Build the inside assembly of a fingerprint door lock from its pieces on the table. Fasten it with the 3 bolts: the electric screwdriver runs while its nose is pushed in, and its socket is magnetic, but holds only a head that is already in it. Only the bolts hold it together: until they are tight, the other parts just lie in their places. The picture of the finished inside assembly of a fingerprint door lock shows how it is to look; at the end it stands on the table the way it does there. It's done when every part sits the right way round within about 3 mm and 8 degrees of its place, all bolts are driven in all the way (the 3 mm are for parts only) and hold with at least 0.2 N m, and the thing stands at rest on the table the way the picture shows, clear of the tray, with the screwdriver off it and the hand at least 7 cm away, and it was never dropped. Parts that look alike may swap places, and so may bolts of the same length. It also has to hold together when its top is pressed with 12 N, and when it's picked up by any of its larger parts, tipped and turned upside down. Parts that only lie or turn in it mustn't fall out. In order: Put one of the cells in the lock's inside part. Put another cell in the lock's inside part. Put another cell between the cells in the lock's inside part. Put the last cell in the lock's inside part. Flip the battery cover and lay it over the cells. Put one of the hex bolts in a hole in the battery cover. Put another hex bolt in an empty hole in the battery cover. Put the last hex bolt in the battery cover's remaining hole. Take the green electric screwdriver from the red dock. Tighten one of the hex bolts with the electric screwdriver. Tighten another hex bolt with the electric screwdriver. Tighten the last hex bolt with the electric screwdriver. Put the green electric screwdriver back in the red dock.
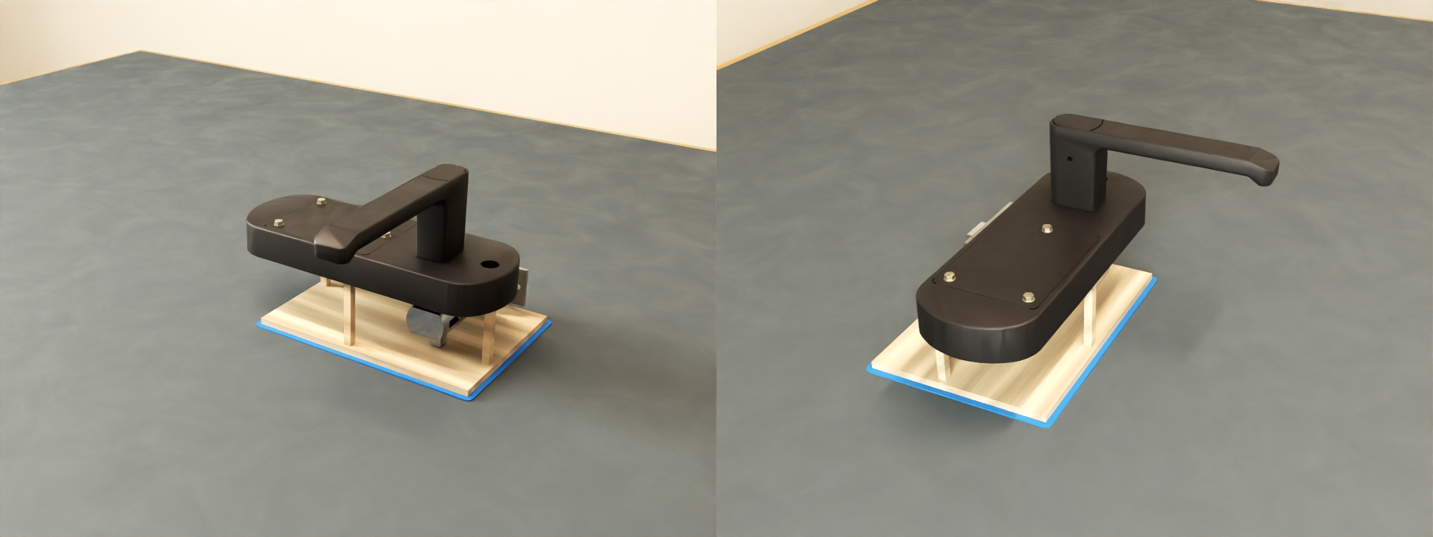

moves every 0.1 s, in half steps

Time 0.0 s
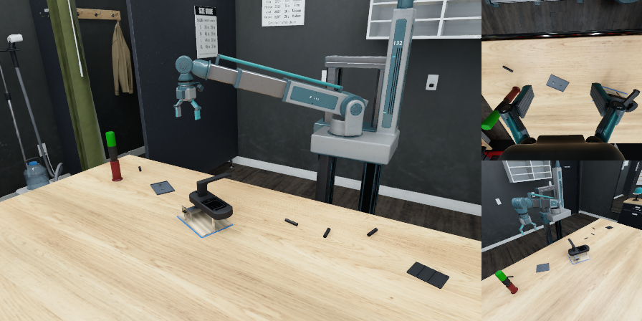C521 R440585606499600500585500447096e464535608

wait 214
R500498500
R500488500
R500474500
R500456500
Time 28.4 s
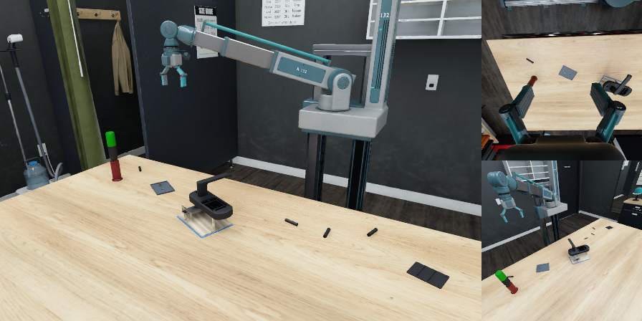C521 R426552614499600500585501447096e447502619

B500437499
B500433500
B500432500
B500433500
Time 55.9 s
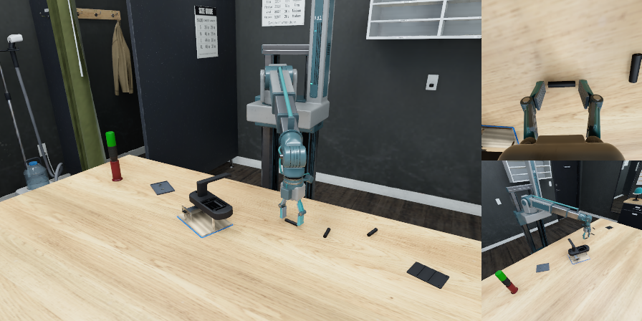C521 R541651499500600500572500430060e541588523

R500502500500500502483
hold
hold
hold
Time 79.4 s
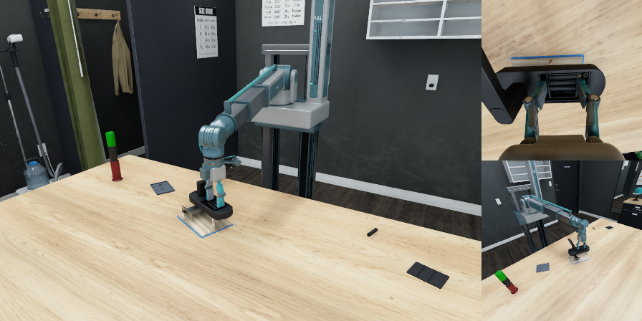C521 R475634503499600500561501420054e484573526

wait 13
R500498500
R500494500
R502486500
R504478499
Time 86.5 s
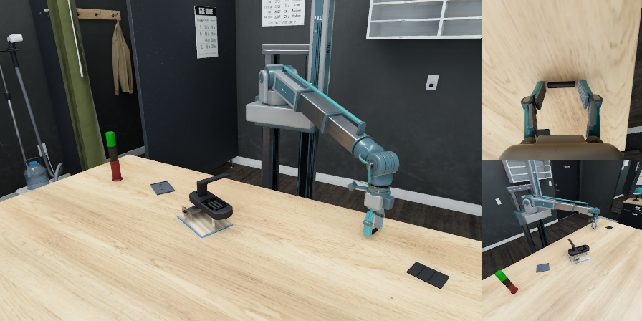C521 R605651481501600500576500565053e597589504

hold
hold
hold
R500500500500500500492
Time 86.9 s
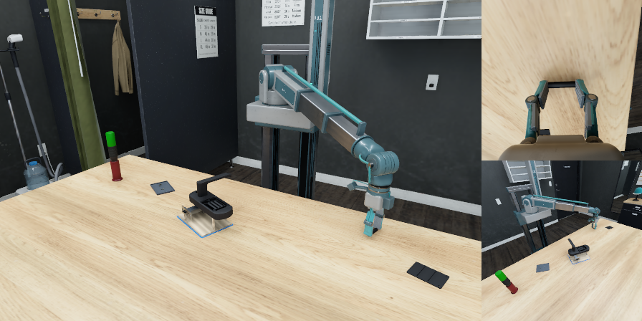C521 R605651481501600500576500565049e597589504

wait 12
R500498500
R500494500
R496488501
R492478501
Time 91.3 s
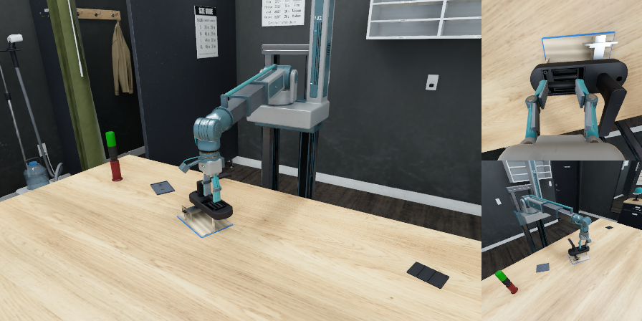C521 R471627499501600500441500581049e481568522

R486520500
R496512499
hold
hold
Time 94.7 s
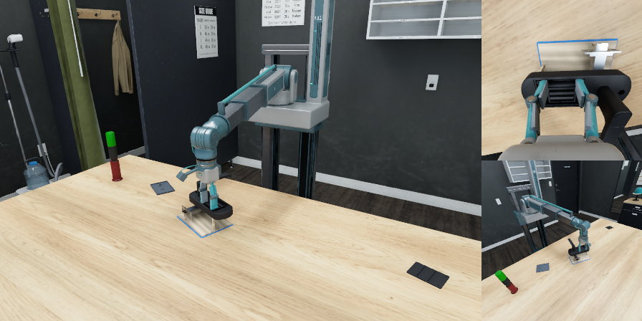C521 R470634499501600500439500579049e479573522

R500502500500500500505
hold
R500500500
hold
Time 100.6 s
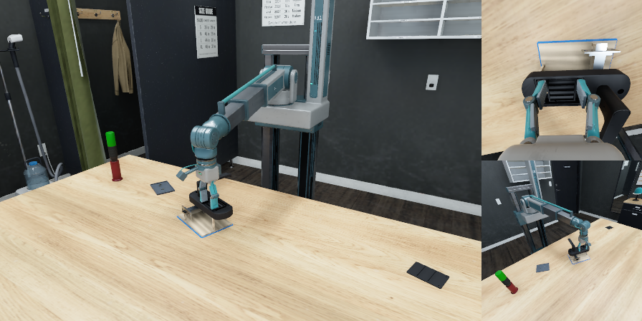C521 R470633499501600500439500579054e479572522

R521464491497520496500
R542458483495540493522
R565462476492558489500
R578470470492570487500
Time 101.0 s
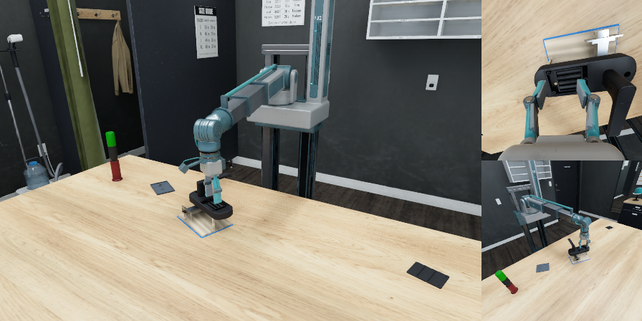C521 R475626497504600497455504589056e483567522

R584484467492576485500
R587492462491578481500
R587498462493580479500
R587498462495580479500
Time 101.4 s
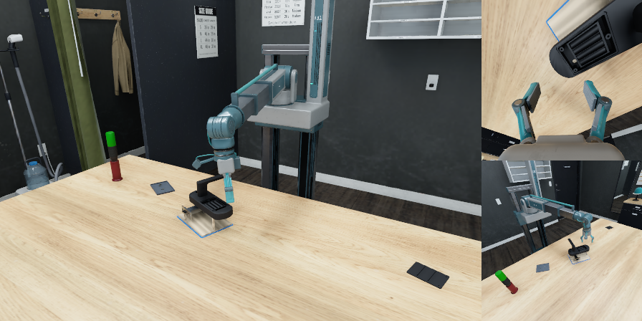C521 R489624491510599489498511599076e492566521

R589502462496578476500
R589504460498578474500
R589506460500578472500
R589506460502578471500
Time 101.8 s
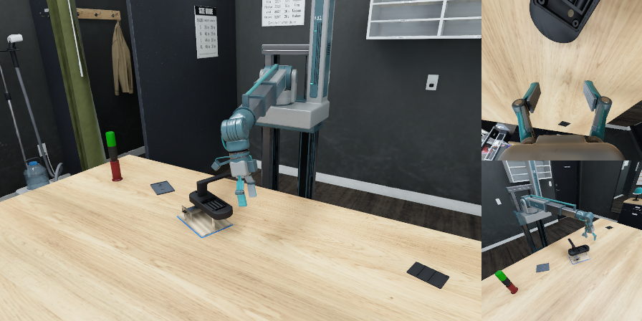C521 R502625485516597482538511592076e501567519

R591508461501576469500
R591508461503576469500
R591508463505574467500
R589508462505574467500
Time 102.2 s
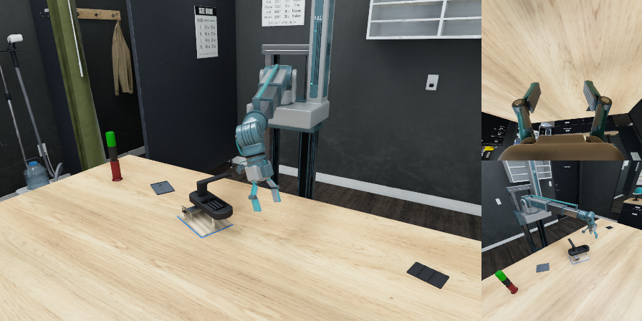C521 R519626478524593473578498562076e511570517

R587508462507574465500
R586510464508574462500
R586512464510572460500
R586514464510570460500
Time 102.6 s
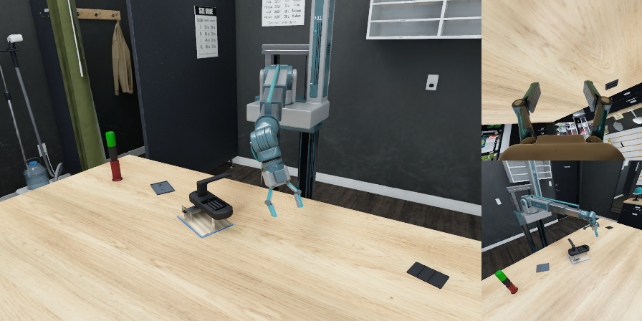C521 R534628472530589466594477524076e521573516

R587512464512568458500
R587512464514568457500
R587514464515568455500
R586516466517566455500
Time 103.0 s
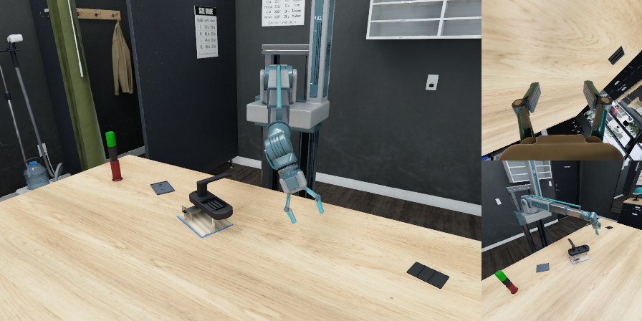C521 R547630467535584460590457489076e530578514

R586516466517566453500
R586514466517564451500
R587514464519562451500
R589516462520560448500
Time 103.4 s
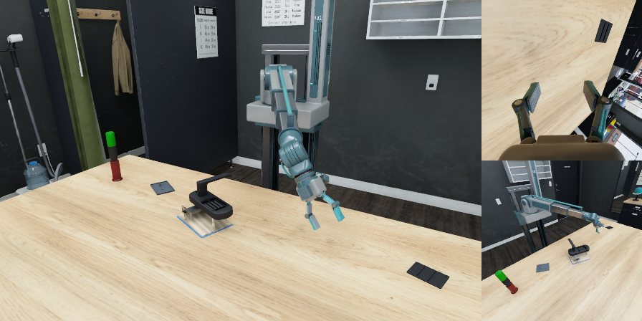C521 R563633460542577452560437450076e540584512

R589516460522560448500
R589514460522558446500
R589516462524556446500
R590520466524554446500
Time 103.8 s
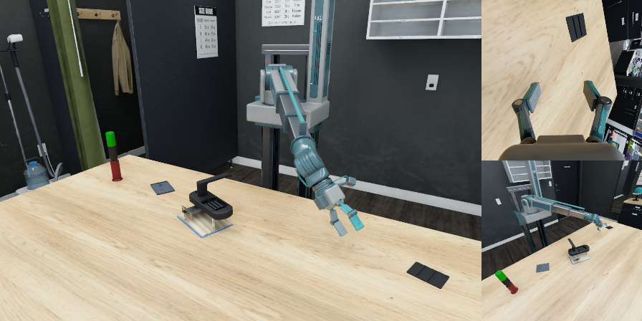C521 R577635454546571447524432430076e550589508

R589522464526554443500
R589520464526552443500
R587520462527550441500
R587520462529548441500
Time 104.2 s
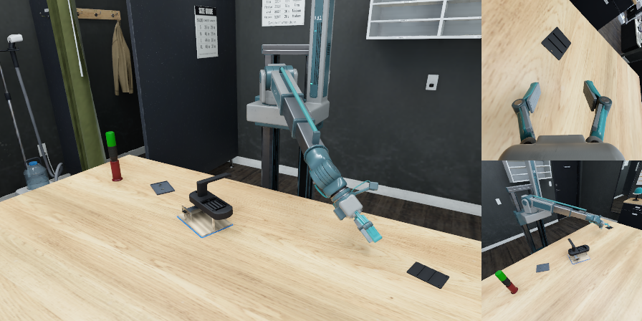C521 R594639447552562441475446420076e561597505

R586520464529546439500
R584520465529544441500
R576522470526538445500
R568522471525534450500
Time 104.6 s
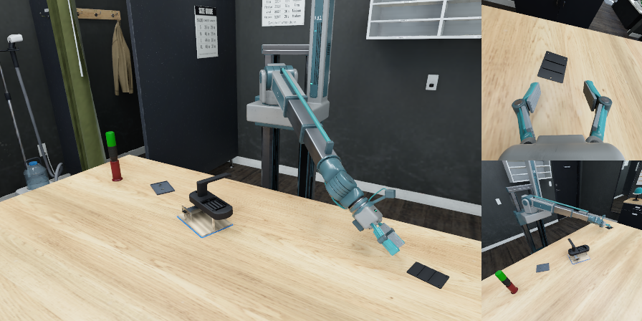C521 R608642441556554437440474424076e571604501

R555520477520526458500
R546518483517520467500
R530516487510514476500
R521512491508510485500
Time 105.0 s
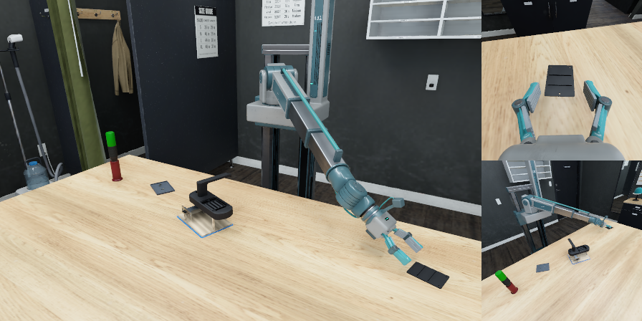C521 R616645438558549435427496432076e578610498

R511508494
hold
hold
hold
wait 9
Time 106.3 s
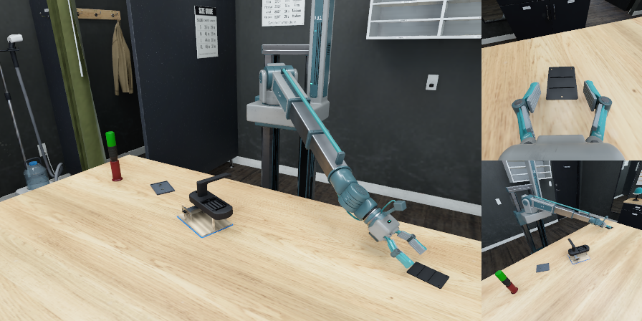C521 R617646437558548434426499433076e579611498

R500502500500500498496
R500506500
R500512500
R500518500
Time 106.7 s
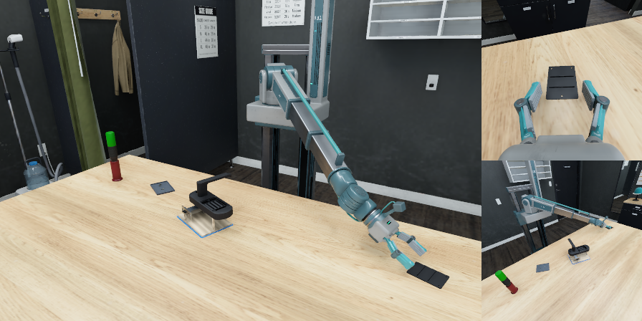C521 R617647437559547434426500433072e579612498

R500522502
R500524502
R502522502
R502518500
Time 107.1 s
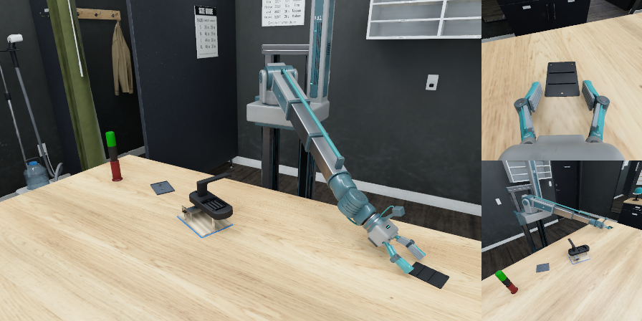C521 R617651437559547434426500433072e579616498

R500512500
hold
R500502500500502500483
R500500500
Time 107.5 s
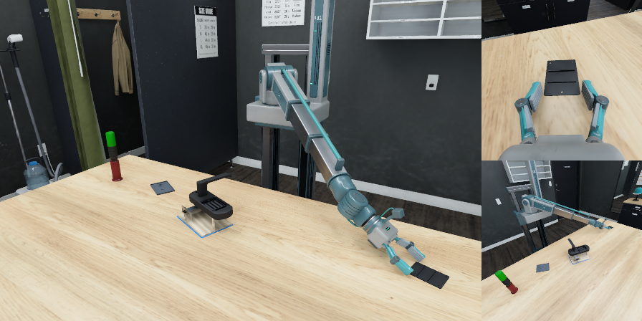C521 R617652437558547434425500434067e579617498

hold
hold
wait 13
R500498500
R500494500
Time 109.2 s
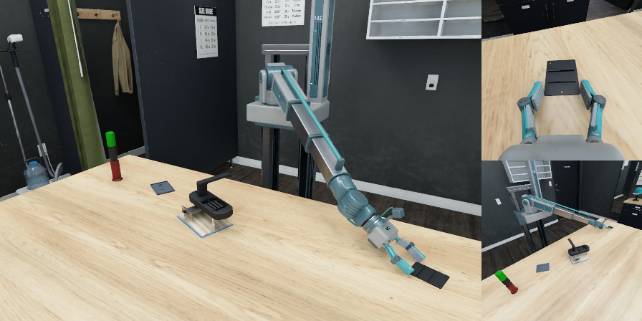C521 R617652438558547434425500434066e579617498

R498484500500498502500
R494472503499496504500
R475460510492488515500
R454452519485478531500
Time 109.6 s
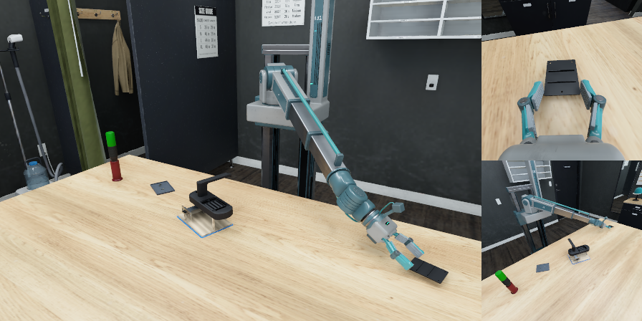C521 R615647438558549435428495431066e578613498

R431448527479466544500
R416448531474458553500
R406456535472452555500
R402458536470448555500
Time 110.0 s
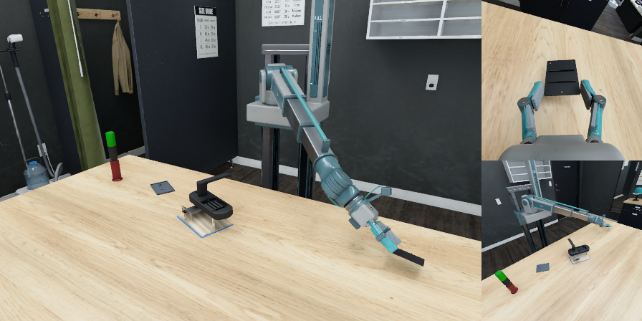C521 R602639444558557441452465419066e567601501

R402462536470446553500
R402464536470446553500
R404466535472444551500
R405468537471442549500
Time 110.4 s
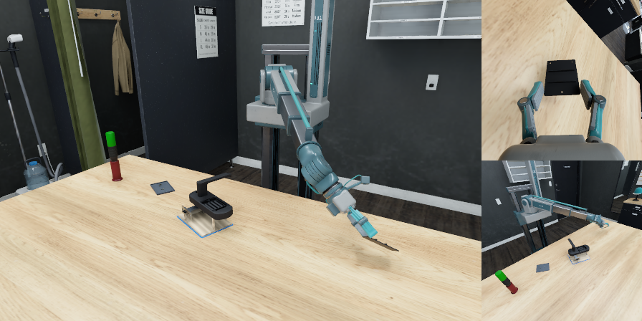C521 R585633450557565449493442419066e553592503

R404468535471440547500
R406470535471438547500
R406472533473436545500
R406472535472436543500
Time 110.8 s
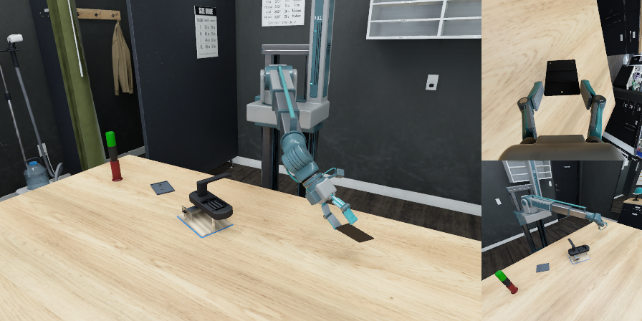C521 R571629455555571457531434432066e540583504

R405474537474434539500
R405474537473432537500
R405472537473430535500
R405472537473430535500
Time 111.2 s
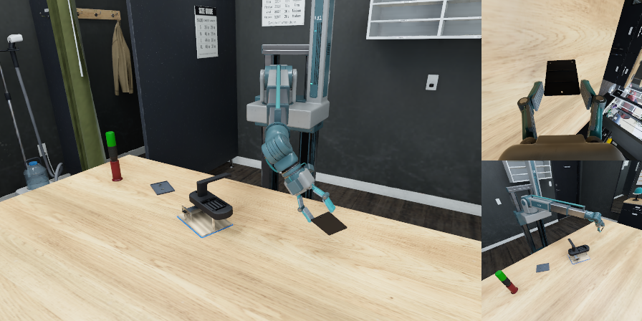C521 R553624462554578468570437467066e527576504

R405472537475428532500
R405472537474428530500
R402476536476426526500
R404478535475426524500
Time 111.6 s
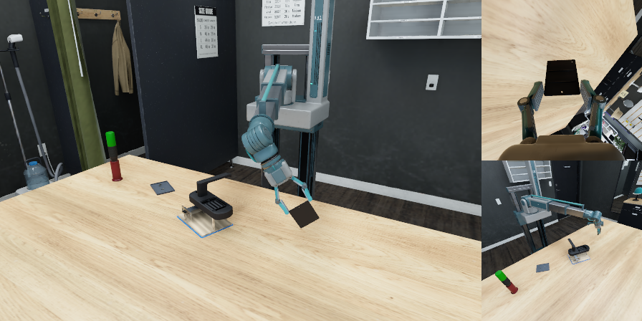C521 R537619468551583478586449508066e514570505

R404478535477424522500
R404478535477424520500
R405480537478422518500
R405480537478422516500
